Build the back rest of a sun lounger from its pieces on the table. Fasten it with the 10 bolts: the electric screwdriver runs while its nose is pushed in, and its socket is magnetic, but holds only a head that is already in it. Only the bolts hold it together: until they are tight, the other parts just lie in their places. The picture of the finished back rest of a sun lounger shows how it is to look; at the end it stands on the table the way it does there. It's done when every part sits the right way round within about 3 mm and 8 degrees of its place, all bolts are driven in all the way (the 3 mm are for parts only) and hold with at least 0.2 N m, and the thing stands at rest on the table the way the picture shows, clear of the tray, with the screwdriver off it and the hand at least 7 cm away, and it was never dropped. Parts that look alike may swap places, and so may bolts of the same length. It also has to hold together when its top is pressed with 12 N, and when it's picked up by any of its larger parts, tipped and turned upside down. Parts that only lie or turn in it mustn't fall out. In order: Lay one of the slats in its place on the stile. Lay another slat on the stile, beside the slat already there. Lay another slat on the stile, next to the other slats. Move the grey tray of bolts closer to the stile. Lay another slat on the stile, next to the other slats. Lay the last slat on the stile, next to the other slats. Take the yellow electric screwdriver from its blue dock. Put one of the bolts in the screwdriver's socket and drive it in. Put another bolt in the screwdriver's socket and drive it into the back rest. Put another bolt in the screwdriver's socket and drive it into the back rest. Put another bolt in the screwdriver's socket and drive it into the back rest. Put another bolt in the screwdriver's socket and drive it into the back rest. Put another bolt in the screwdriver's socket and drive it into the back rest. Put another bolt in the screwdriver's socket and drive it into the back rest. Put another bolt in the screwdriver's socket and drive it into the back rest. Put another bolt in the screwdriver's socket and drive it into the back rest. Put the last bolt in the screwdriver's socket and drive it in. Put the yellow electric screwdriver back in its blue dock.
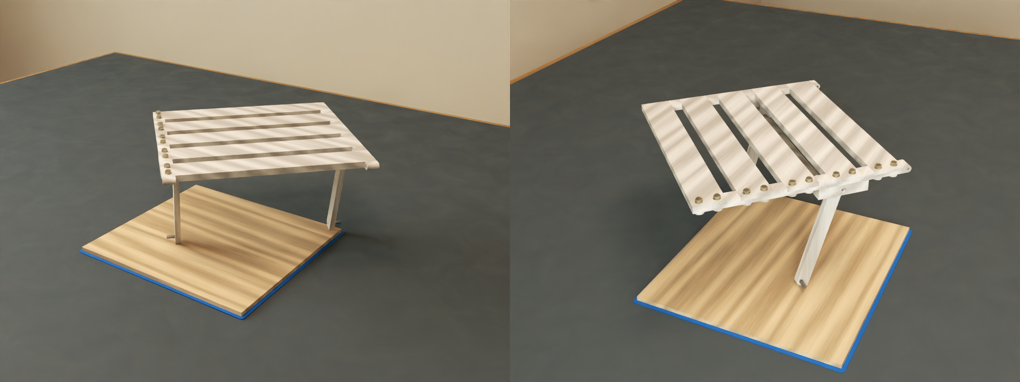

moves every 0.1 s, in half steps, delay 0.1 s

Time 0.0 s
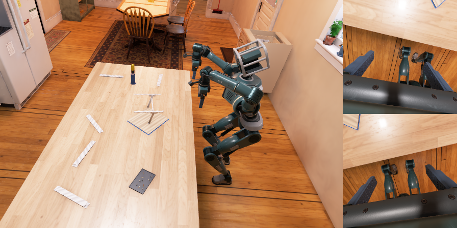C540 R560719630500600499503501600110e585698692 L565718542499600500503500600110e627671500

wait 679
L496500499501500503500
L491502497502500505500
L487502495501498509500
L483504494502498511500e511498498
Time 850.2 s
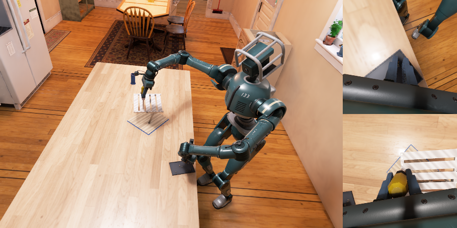C540 R470726560472596491472501596028e535681620 L554790477526590535580500440012e605711435

R499508502 L500514500
R500506500 L500510500
R502506501 L500508500
hold
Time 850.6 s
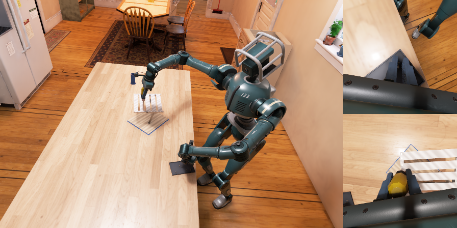C540 R470728560472596491472501596028e535681620 L554792477526590535580500440012e605712436

R500500500
hold
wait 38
L500500500500500500488
R502500501
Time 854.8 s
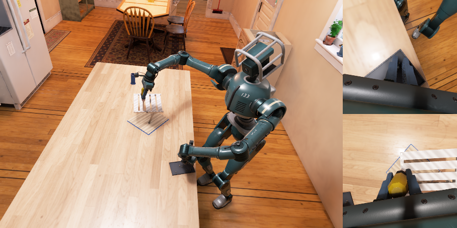C540 R470729560472596491472501596028e535682620 L554792477526590535580500440012e605713436

R504502501
R502502501
R500502500
R500504500
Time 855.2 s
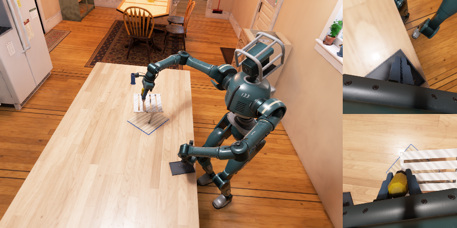C540 R470729560472595491472501596028e535682621 L554792477526590535580500440002e605713436

R500504500
R500506500
R500508500
R500510500
R500512500
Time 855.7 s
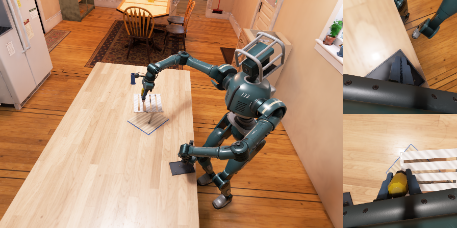C540 R470730560472595491472501596028e535682621 L554792477526590535580500440002e605713436

hold
R499512502
R499510502501500498500
hold
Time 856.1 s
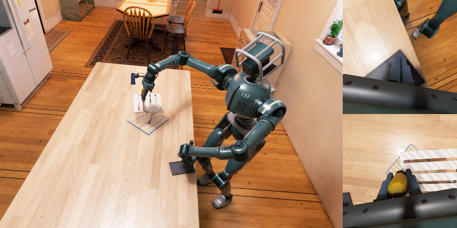C540 R470730560472595491472501596028e535682621 L554792477526590535580500440002e605713436

R500510500
hold
hold
hold
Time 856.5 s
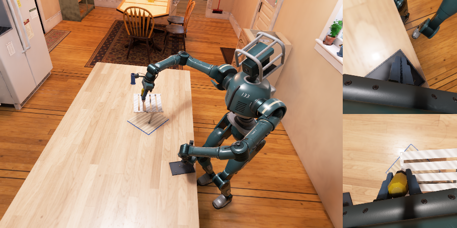C540 R470730560472596491472501596028e535682620 L554792477526590535580500440002e605713436

hold
hold
hold
hold
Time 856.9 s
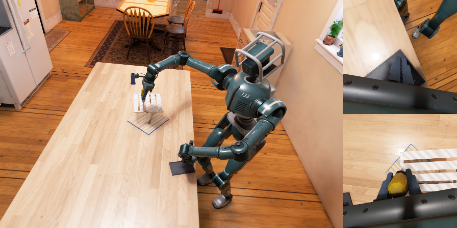C540 R470730560472596491472500596028e535682620 L554792477526590535580500440002e605713436

hold
hold
hold
hold
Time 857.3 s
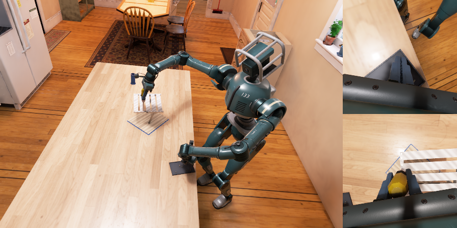C540 R470730560472596491472500596028e535682620 L554792477526590535580500440002e605713436

hold
hold
hold
hold
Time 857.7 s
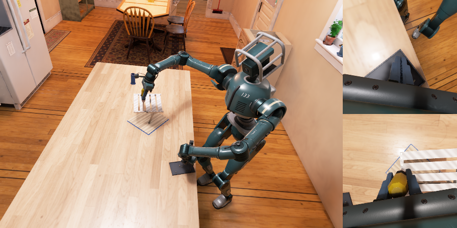C540 R470730560472596491472500596028e535682620 L554792477526590535580500440002e605713436

hold
hold
hold
hold
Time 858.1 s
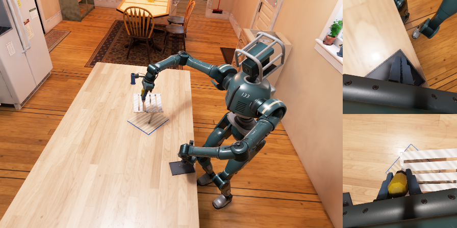C540 R470730560472596491472500596028e535682620 L554792477526590535580500440002e605713436

hold
hold
hold
hold
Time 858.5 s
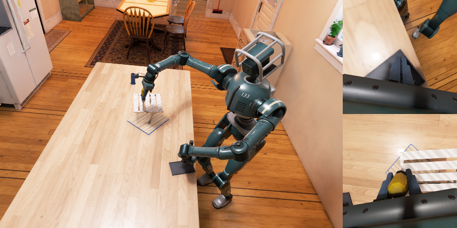C540 R470730560472596491472500596028e535682620 L554792477526590535580500440002e605713436

hold
hold
hold
hold
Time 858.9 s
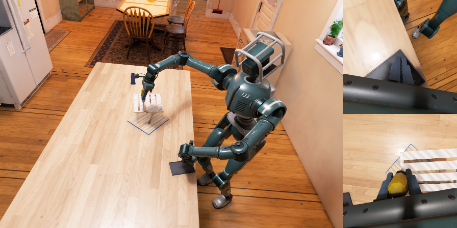C540 R470730560472596491472500596028e535682620 L554792477526590535580500440002e605713436

hold
L500494500
L497484501500502500500
R499510502 L496472501502508505500e501478492
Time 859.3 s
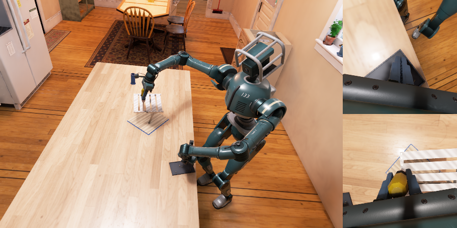C540 R470730560472596491472500596028e535682620 L554792477526590535580500440002e605712436

L492464504505516510500
R500510500 L488460509508528518500
L480460514510540525500
L472462518511546529500
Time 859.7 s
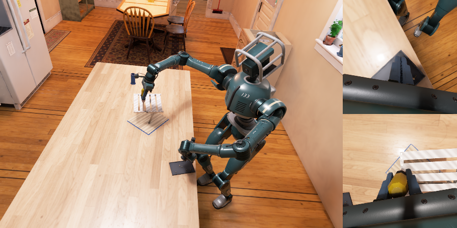C540 R470730560472596491472501596028e535683620 L552784478523591535572508431002e605708434

R499512502 L466464524510548531500
L460468528510548531500
L459472532508548531500
L456474535507550532500
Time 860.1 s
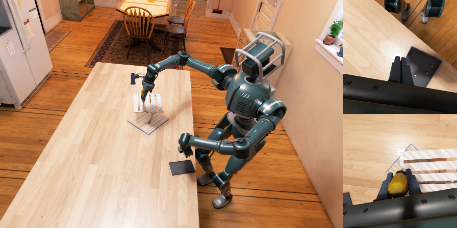C540 R470731560472596491472501596028e535683620 L545776483514593535538527412002e604705435

L454474534506550532500
R500512500 L451476536504548531500
L450476539501550532500
L450478539501550532500
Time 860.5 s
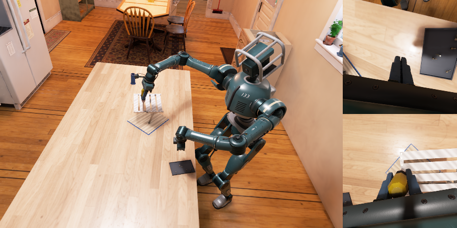C540 R470731560472596491472501596028e535683620 L535770490505594535496535406002e599705440

L451480536499550532500
L453480536499550532500
L453480536497550531500
L456480535495550532500
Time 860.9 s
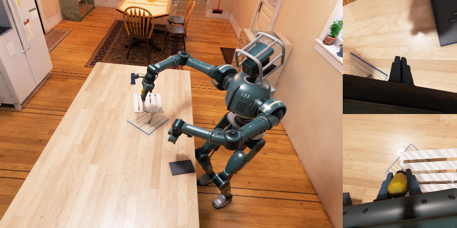C540 R470731560472596491472500596028e535683620 L523765500495594534448526419002e592704449

L459482530495548532500
L465480526494546530500
L474482520493540525500
L484486515496530518500
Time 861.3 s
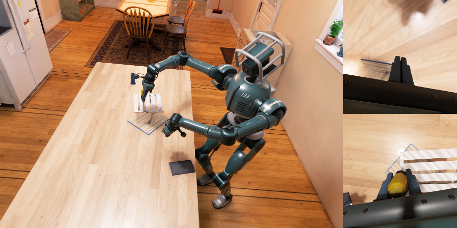C540 R470731560472596491472500596028e535683620 L516761505486593533421510440002e590703453

L490492509498518512500
L494496504
hold
hold
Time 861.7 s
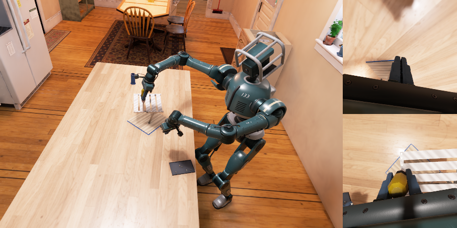C540 R470731560472596491472500596028e535683620 L513759507482593533412500452002e589702454

hold
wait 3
L500502500500502500500
hold
hold
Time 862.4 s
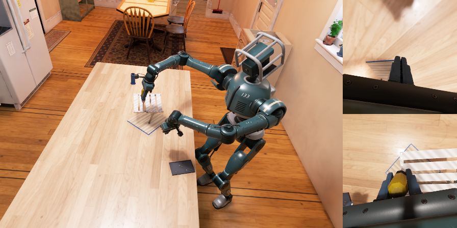C540 R470731560472596491472500596028e535683620 L514759508482593533412500453002e589702454

L498500499
hold
R502510501500500500500
R508508501501500509500
R516504502500500517500
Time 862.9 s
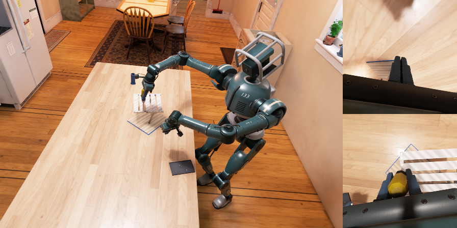C540 R471731560469595492472499596028e535683622 L513759507482593533412500453002e589702455

R526504503501500526500
R532506501503500533500
R533508501502500535500
R535508502502500535500
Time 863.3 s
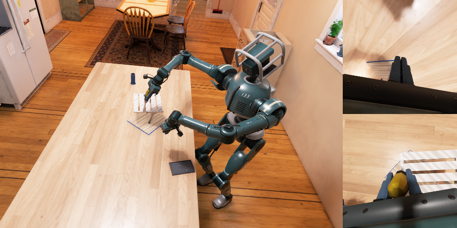C540 R478731559448585492473492596028e540684631 L513759507482593533412500453002e589702455

R533510501503500533500
R532510501502500530500e511506517
R523500500502502518500
R515486499
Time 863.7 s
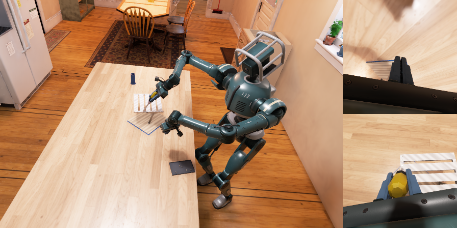C540 R484732560431572493475486596028e542686635 L513759507482593533412500453002e589701455

R511478498
R511476498499498502500
R509484499
hold
